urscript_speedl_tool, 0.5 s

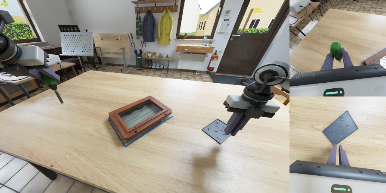R 364 366 286, 0 100 0, 97 0 -26, 10. L -385 170 396, -19 70 69, 96 0 27, 30. Base. Camera 440, 0 55 84, 100 0 0

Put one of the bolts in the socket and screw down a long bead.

speedl(in_tool([0.023, -0.001, -0.006, 0.00, 0.00, -0.75]), a=5) # right
rq_move(235) # right
speedl(in_tool([0.000, 0.000, 0.000, 0.00, 0.00, 0.00]), a=5) # left
rq_move(255) # left
set_base([0.000, 0.000, 0.000])
